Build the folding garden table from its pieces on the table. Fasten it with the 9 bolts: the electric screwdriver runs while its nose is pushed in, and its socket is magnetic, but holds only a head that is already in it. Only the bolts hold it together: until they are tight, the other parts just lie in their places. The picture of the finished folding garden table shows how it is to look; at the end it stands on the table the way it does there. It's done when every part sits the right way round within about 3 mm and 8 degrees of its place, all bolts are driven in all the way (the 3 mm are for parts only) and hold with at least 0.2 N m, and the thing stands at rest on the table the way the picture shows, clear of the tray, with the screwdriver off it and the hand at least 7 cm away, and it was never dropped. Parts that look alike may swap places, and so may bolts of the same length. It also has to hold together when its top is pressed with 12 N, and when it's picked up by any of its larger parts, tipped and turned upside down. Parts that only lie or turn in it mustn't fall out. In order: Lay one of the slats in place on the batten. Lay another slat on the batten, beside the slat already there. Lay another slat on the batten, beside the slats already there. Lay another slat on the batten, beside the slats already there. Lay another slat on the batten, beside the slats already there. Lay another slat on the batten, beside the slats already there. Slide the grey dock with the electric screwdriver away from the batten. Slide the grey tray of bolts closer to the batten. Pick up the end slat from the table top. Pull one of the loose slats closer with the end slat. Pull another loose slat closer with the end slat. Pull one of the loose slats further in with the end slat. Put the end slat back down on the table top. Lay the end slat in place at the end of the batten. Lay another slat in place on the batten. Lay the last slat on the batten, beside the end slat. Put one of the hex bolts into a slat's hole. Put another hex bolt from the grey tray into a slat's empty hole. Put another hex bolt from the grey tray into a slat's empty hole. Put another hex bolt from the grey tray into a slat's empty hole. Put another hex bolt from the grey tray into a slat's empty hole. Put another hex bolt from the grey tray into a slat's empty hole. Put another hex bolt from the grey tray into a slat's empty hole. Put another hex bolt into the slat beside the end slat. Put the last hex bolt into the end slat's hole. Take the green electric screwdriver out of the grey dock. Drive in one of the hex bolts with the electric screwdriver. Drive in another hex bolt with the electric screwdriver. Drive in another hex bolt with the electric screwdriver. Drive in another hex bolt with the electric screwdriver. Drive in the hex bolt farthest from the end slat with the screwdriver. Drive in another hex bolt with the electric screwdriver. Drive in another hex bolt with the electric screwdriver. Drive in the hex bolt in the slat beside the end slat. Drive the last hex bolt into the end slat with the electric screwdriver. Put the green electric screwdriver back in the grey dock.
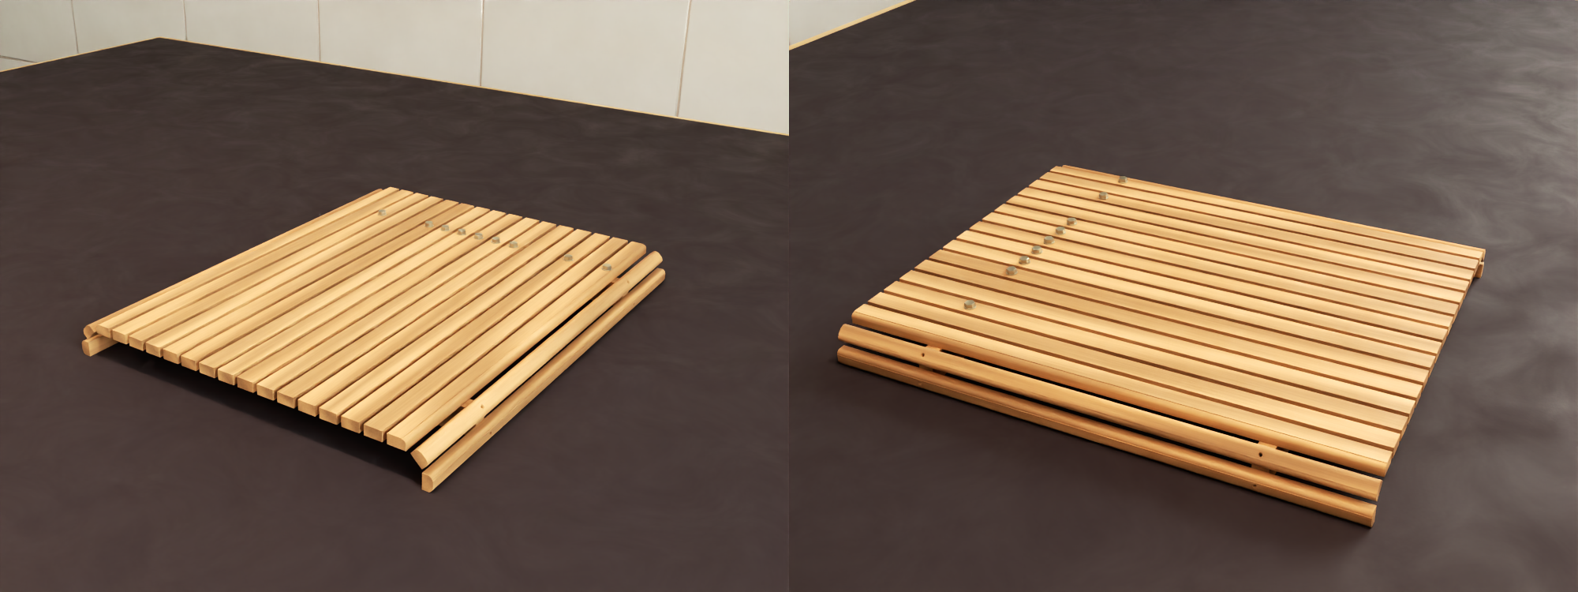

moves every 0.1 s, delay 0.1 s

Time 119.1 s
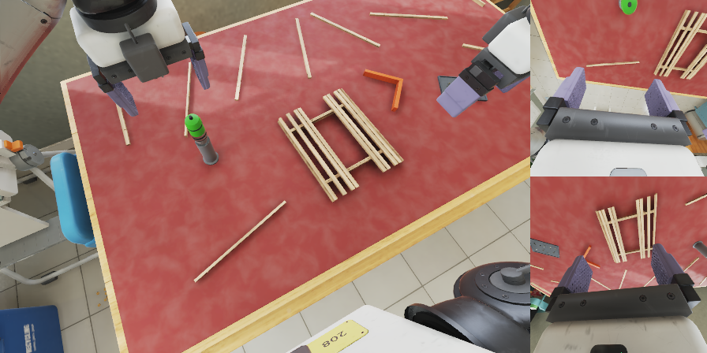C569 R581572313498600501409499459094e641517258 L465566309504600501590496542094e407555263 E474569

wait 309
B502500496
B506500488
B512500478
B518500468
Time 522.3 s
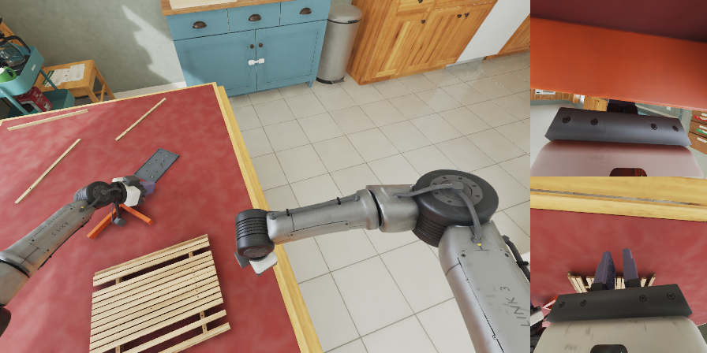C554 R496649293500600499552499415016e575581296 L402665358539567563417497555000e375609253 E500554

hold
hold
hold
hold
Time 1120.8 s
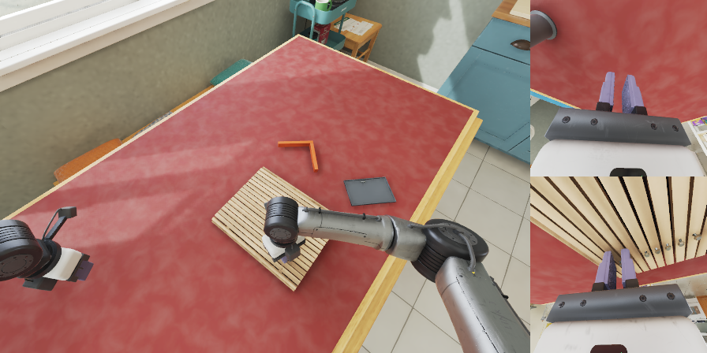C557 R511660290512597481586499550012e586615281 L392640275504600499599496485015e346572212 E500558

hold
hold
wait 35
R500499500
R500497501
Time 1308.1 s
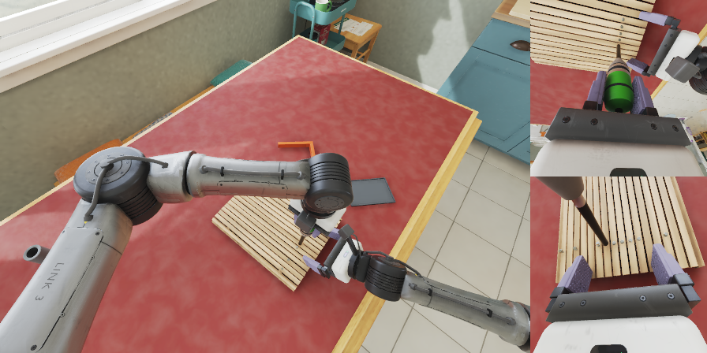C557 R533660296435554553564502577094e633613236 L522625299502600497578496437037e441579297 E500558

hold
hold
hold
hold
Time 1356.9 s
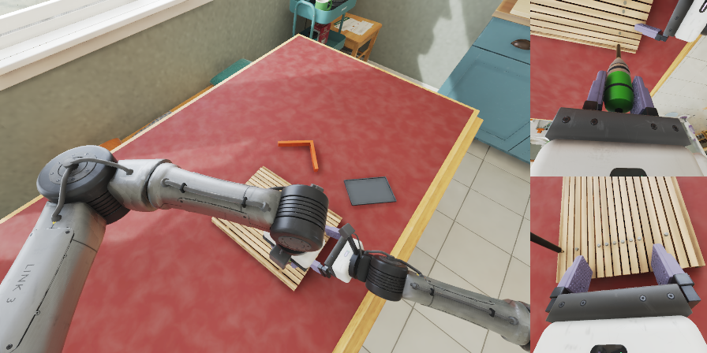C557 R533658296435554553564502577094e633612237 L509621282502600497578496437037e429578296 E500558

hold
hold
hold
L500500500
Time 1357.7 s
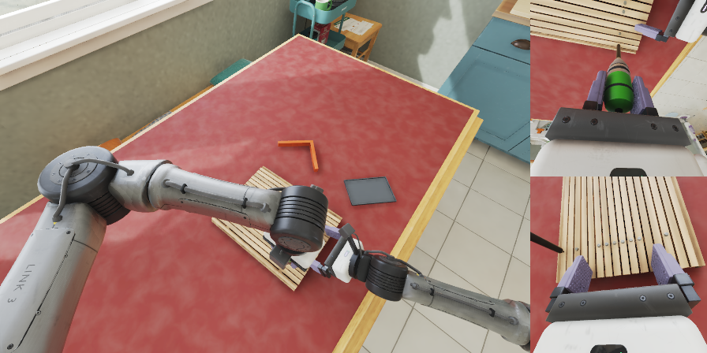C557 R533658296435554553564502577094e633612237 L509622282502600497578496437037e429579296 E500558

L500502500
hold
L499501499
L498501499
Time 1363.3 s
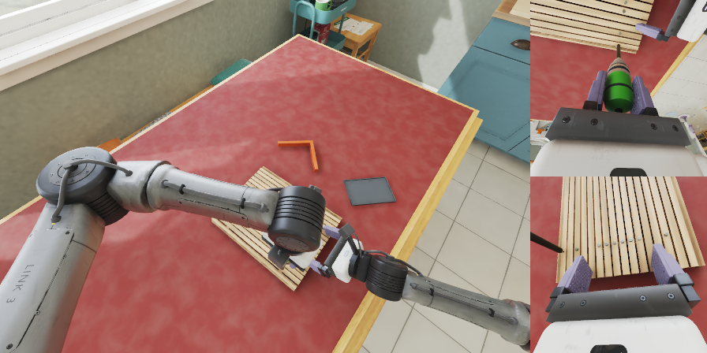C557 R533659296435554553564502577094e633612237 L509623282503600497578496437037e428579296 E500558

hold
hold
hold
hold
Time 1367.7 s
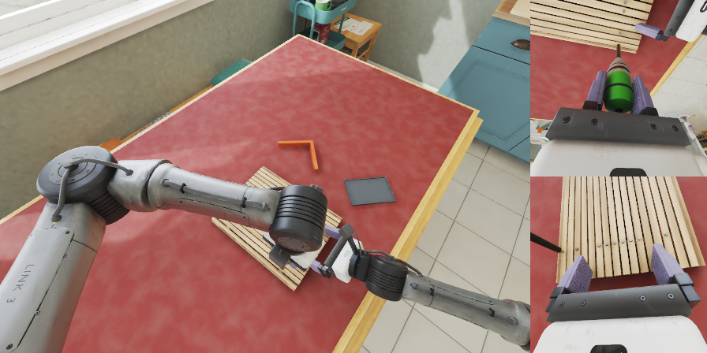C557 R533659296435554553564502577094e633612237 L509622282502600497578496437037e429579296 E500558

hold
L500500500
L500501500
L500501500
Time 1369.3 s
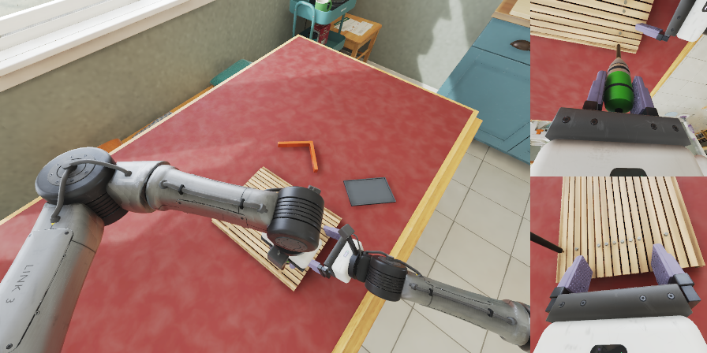C557 R533659296435554553564502577094e633613237 L509623282503600497578495437037e428579296 E500558

L501501500
L500501500
hold
hold
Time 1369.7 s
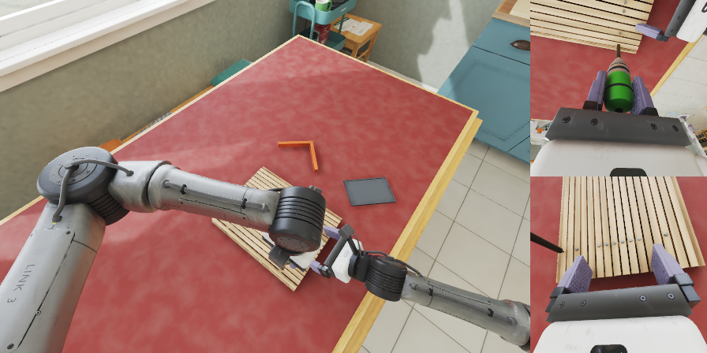C557 R533659296435554553564502577094e633613237 L509623282503600497578496437037e429579296 E500558

hold
hold
hold
hold
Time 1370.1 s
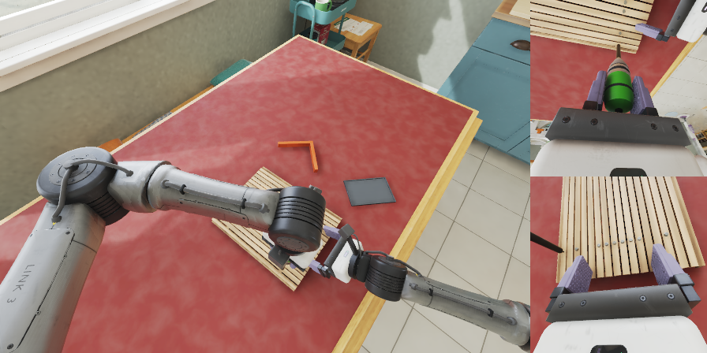C557 R533659296435554553564502577094e633613237 L509623282503600497578496437037e428579296 E500558

hold
hold
hold
hold
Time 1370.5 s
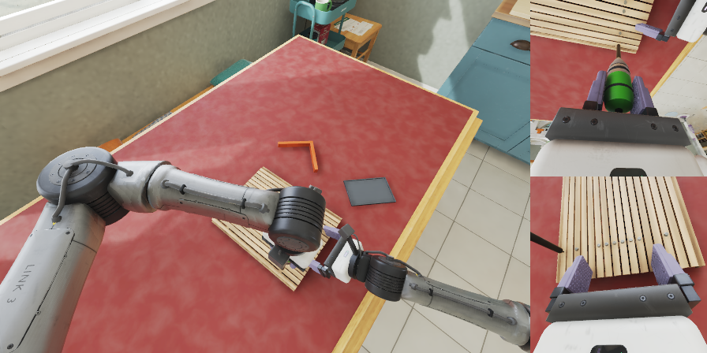C557 R533659296435554553564502577094e633613237 L509623282503600497578496437037e428579296 E500558

hold
hold
hold
hold
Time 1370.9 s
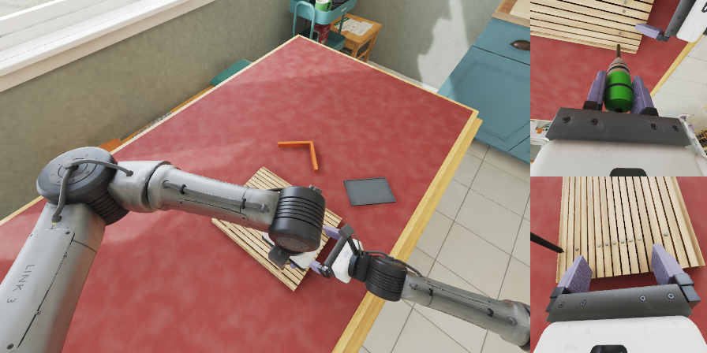C557 R533659296435554553564502577094e633613237 L509623282503600497578496437037e428579296 E500558

L499501500501506500500
L499501500501514500500
L499501500501520500500
L499501500501523501500
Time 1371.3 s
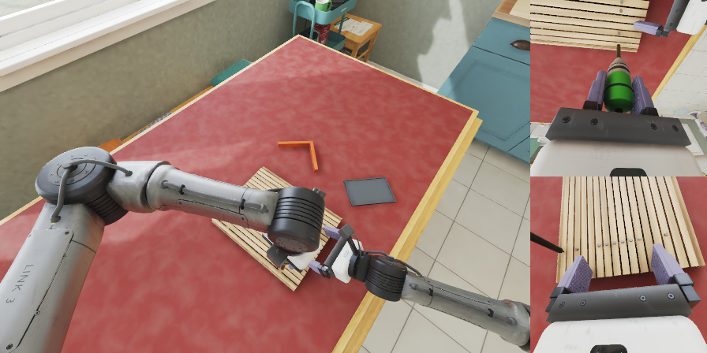C557 R533659296435554553564502577094e633613237 L509623282503600496569495428037e428579296 E500558

L499501501501524501500
L499501501501523501500
L498501501501516501500
L498501501501507501500
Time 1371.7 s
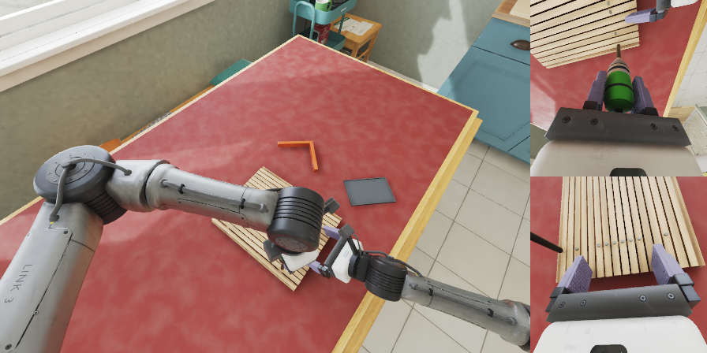C557 R533659296435554553564502577094e633613237 L509623282502600496541495409037e428578296 E500558

hold
L498501501501498501500
L498501500501491501500
L499501500501483501500
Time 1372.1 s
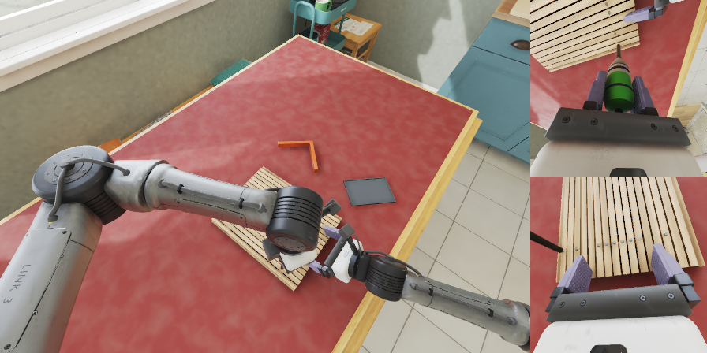C557 R533659296435554553564502577094e633613237 L508623282502600496542495409037e427578296 E500558

L500501500501478502500
L501501500500476502500
L501501500500478501500
L501501500500480501500
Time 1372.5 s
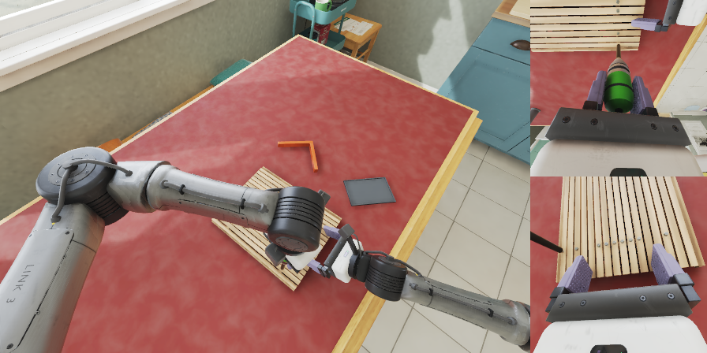C557 R533659296435554553564502577094e633613237 L509623282502600496570496429037e428579296 E500558

L500501500501487500500
hold
hold
hold
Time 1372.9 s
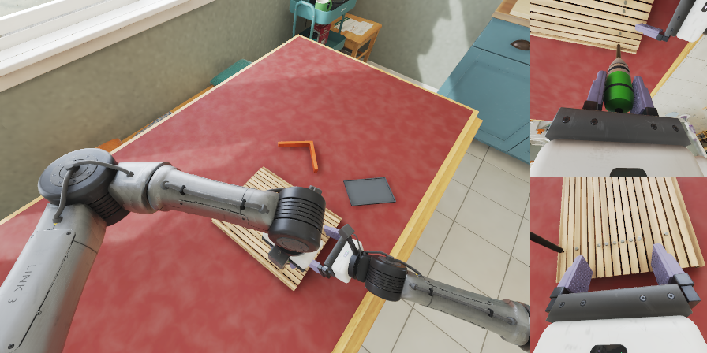C557 R533659296435554553564502577094e633613237 L509623282503600497577496437037e428580296 E500558

hold
hold
hold
hold
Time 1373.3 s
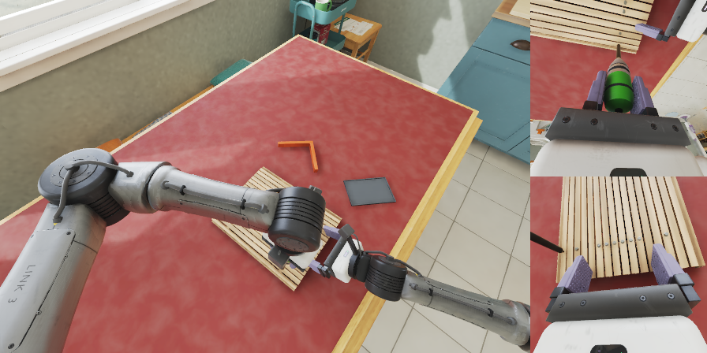C557 R533659296435554553564502577094e633613237 L509623282503600497577496437037e428580296 E500558

hold
hold
hold
hold
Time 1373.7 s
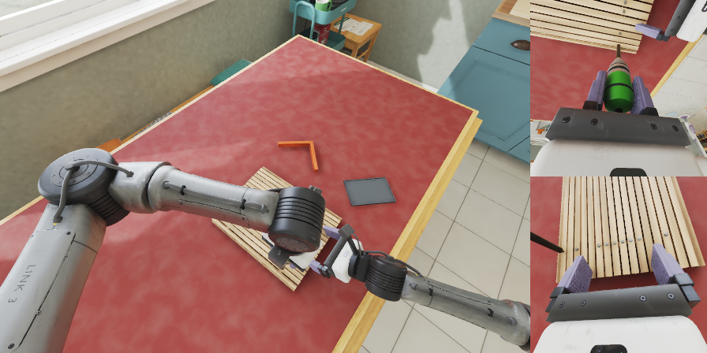C557 R533659296435554553564502577094e633613237 L509623282503600497577496437037e428580296 E500558

hold
hold
hold
hold
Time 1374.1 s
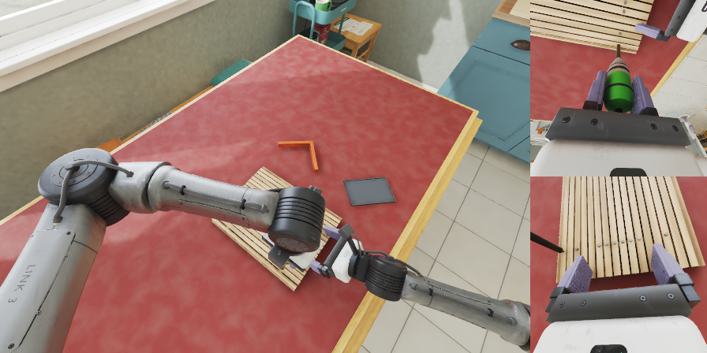C557 R533659296435554553564502577094e633613237 L509623282503600497577496437037e428580296 E500558

hold
L500497500
L499493501
L497488502
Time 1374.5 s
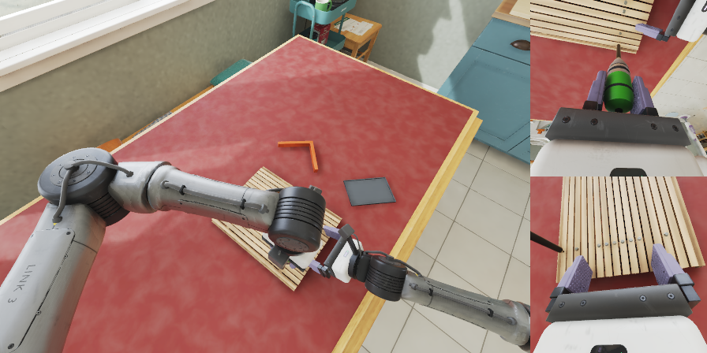C557 R533659296435554553564502577094e633613237 L509623282503600497577496437037e428580296 E500558

L496487503
L498491502
hold
hold
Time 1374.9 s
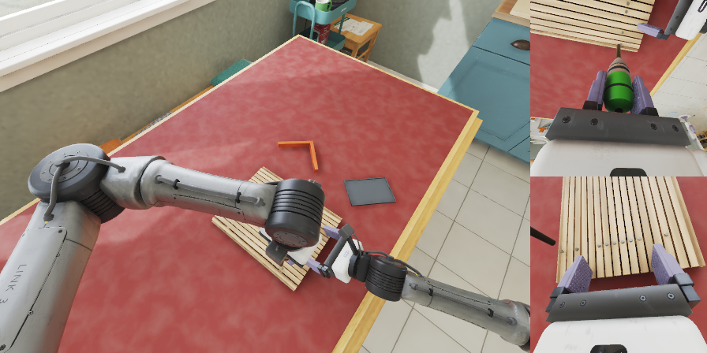C557 R533659296435554553564502577094e633613237 L508619283503600498578496437037e427577296 E500558

hold
hold
hold
hold
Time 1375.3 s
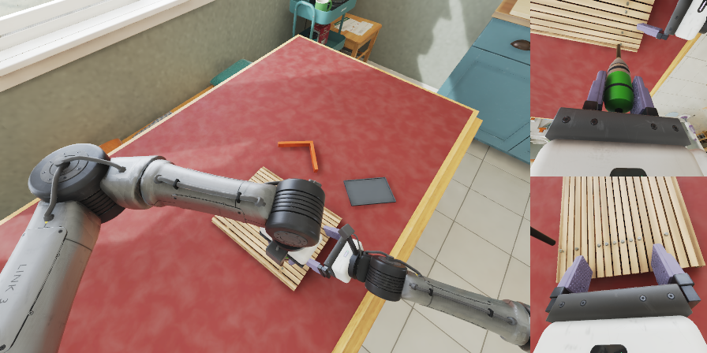C557 R533659296435554553564502577094e633613237 L508619283503600498578496437037e427577296 E500558

hold
hold
hold
hold
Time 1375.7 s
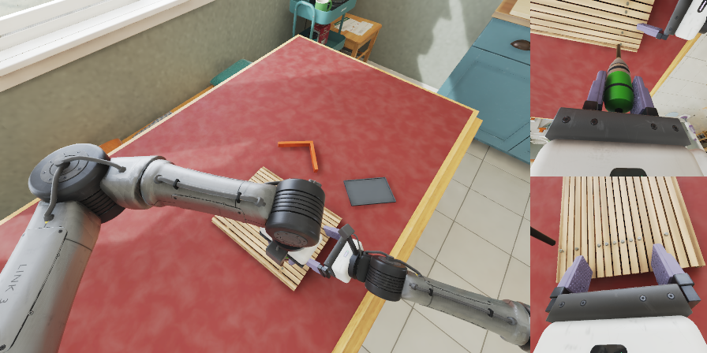C557 R533659296435554553564502577094e633613237 L508619283503600498578496437037e427577296 E500558

hold
hold
hold
hold
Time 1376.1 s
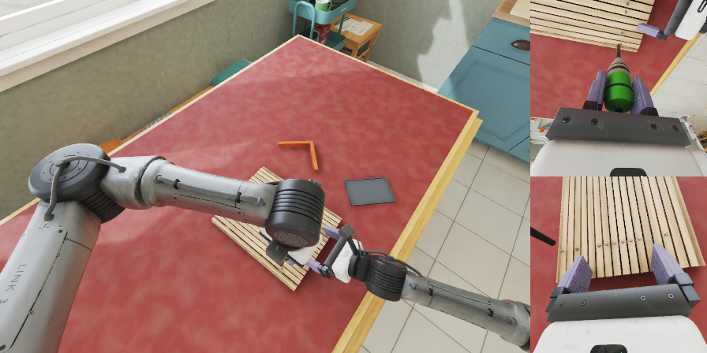C557 R533659296435554553564502577094e633613237 L508619283503600498578496437037e427577296 E500558

hold
hold
L501501499e501497500
L503505497
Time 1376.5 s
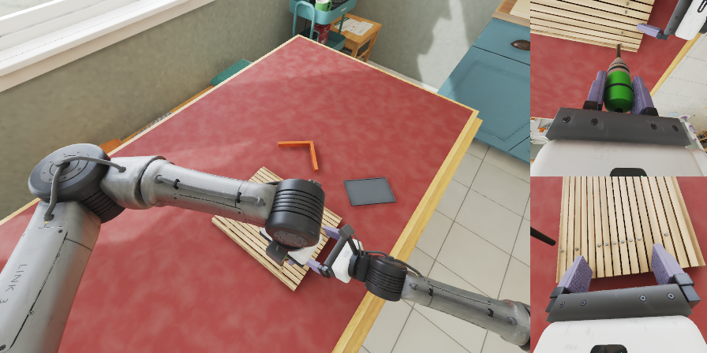C557 R533659296435554553564502577094e633613237 L508619283503600498578496437037e427577296 E500558

L504508496
L503508497
L501504498
hold
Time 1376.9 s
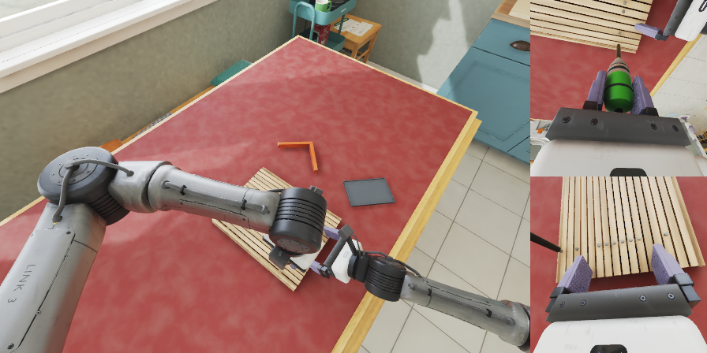C557 R533660296435554553564502577094e633613236 L509623282503600498578496437037e429579296 E500558

hold
hold
hold
hold
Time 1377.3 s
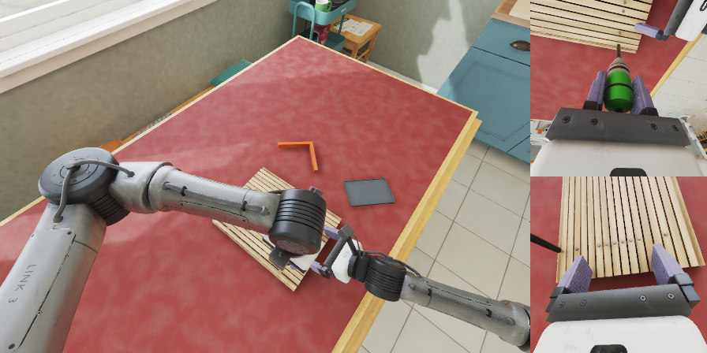C557 R533660296435554553564502577094e633613236 L509623281503600498578496437037e429579296 E500558

hold
hold
hold
hold
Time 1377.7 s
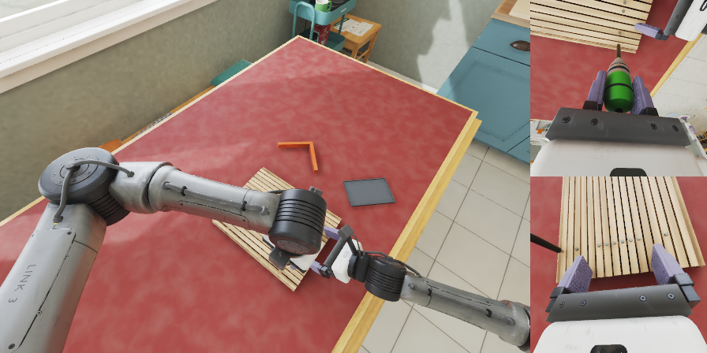C557 R533660296435554553564502577094e633613236 L509623281503600498578496437037e429579296 E500558

hold
hold
hold
hold
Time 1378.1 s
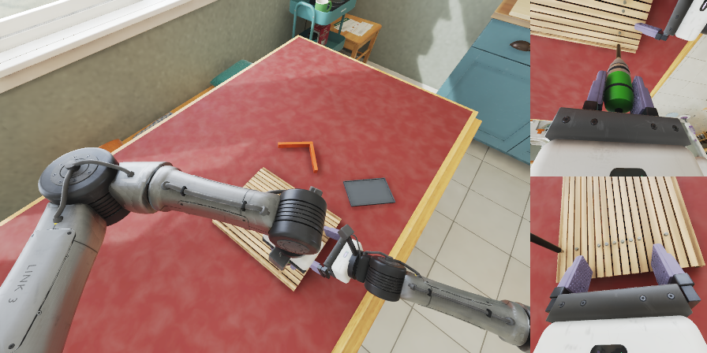C557 R533660296435554553564502577094e633613236 L509623281503600498578496437037e429579296 E500558

hold
hold
hold
L500500500
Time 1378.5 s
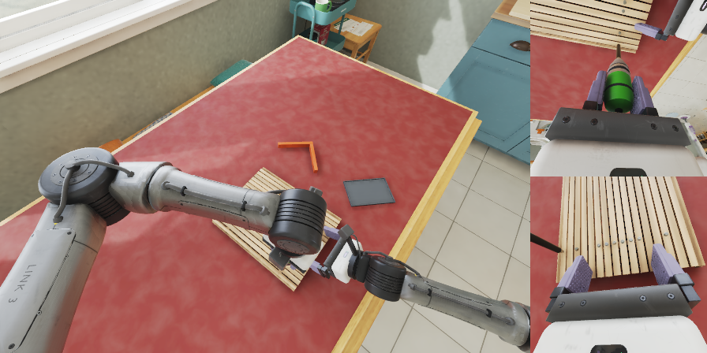C557 R533660296435554553564502577094e633613236 L509623281503600498578496437037e429579296 E500558

L500501500
L500502500
hold
L500501500
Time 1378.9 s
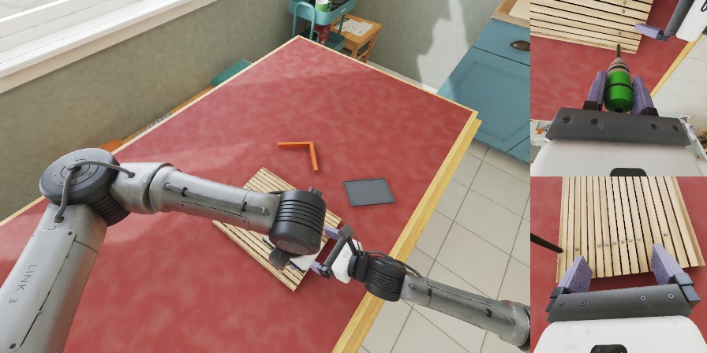C557 R533660296435554553564502577094e633613236 L509624282503600498578496437037e429580296 E500558

hold
L499502500
hold
L498501500
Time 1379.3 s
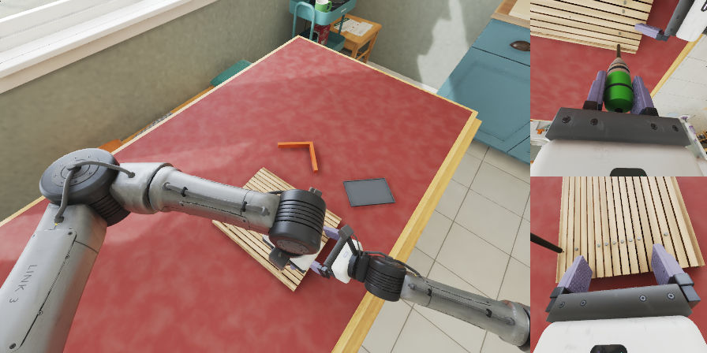C557 R533660296435554553564502577094e633613236 L509624282503600497577496437037e429580296 E500558

L498501500
L497501501
hold
hold
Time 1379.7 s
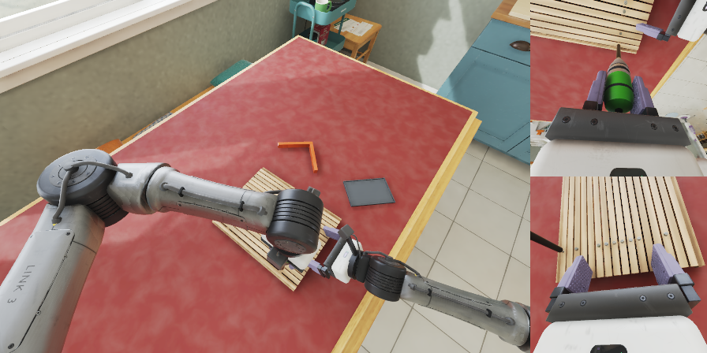C557 R533660296435554553564502577094e633613236 L508624282503600497577496437037e428580296 E500558

L500501499
L501501499500500501500
hold
hold
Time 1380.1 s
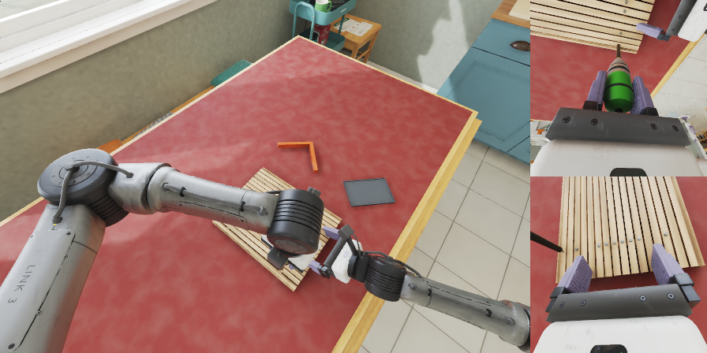C557 R533660296435554553564502577094e633613236 L509625282502600497578496437037e428580296 E500558

hold
hold
hold
hold
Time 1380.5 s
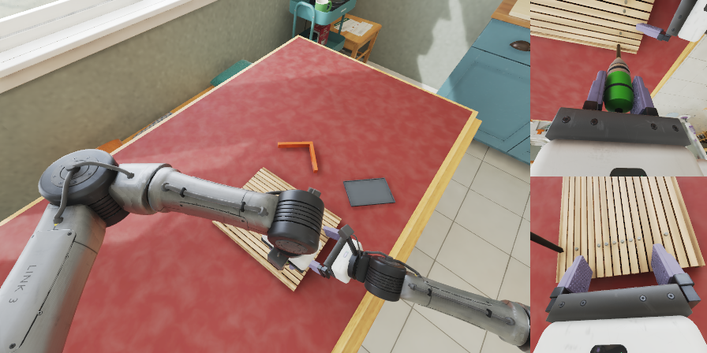C557 R533660296435554553564502577094e633613236 L509625282503600497578496437037e428580296 E500558

hold
hold
hold
hold
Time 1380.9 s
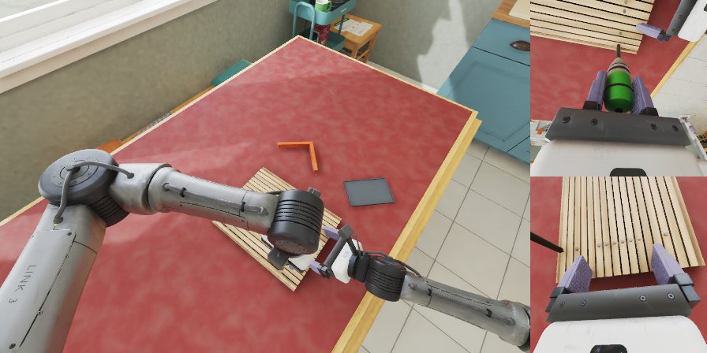C557 R533660296435554553564502577094e633613236 L509625282503600497578496437037e428580296 E500558

hold
hold
hold
hold
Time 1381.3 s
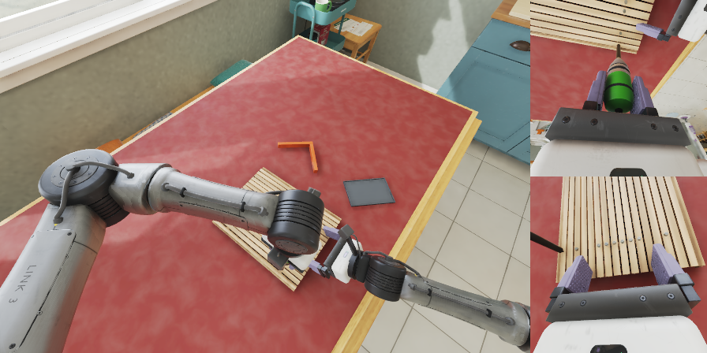C557 R533660296435554553564502577094e633613236 L509625282503600497578496437037e428580296 E500558

hold
hold
hold
hold
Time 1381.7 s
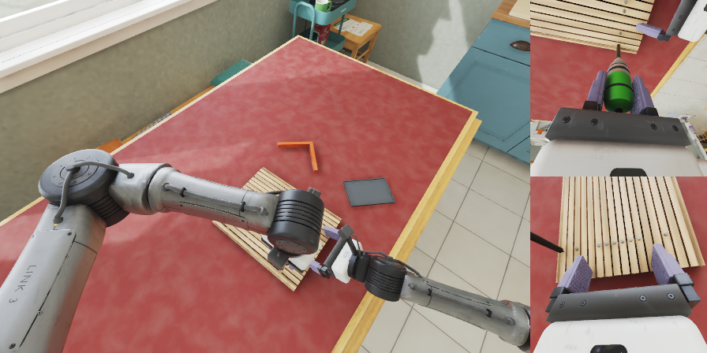C557 R533660296435554553564502577094e633613236 L509625282503600497578496437037e428580296 E500558

hold
hold
hold
hold
